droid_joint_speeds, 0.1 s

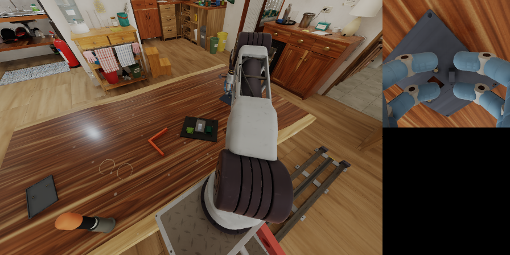R joints 46 69 50 0 62 -12, 804 -544 809, -1 1 -100, 83 -56 -1, 15, tips 18 -15 131, 18 15 130, -18 15 130, -18 -15 131. Torso joints 410. Base. Head -34 50. Camera 276 147 1376, 53 -36 -77, -56 -83 0

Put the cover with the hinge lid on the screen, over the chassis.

[0.00, 0.08, -0.01, 0.00, -0.06, 0.00, 0.89, 0.000, 0.000, 0.000, 0.000, 0.000, 0.000, 0.000, 0.000, 0.000, 0.000, 0.000, 0.000, 0.000, 0.000, 0.000, 0.00, 0.00, 0.00]
